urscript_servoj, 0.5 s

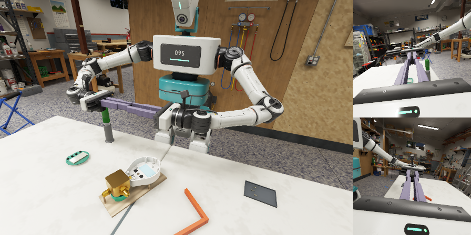R joints 58 58 -75 93 -9 56 -104, 461 -86 289, 0 100 1, 100 0 0, 10. L joints 51 37 -65 95 -31 40 -88, 462 -62 287, 0 -100 0, -100 0 1, 23. Torso joints 381. Base. Camera 933 280 540, -84 -30 -45, -36 93 4
servoj([1.0179, 1.0054, -1.3175, 1.6151, -0.1655, 0.9845, -1.8170]) # right
rq_move(234) # right
servoj([0.8929, 0.6541, -1.1380, 1.6516, -0.5471, 0.6907, -1.5283]) # left
rq_move(208) # left
set_torso([0.381])
set_base([0.000, 0.000, 0.0000])

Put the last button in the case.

servoj([1.0172, 1.0045, -1.3170, 1.6148, -0.1655, 0.9843, -1.8189]) # right
rq_move(239) # right
servoj([0.8860, 0.6533, -1.1336, 1.6513, -0.5442, 0.6918, -1.5349]) # left
rq_move(214) # left
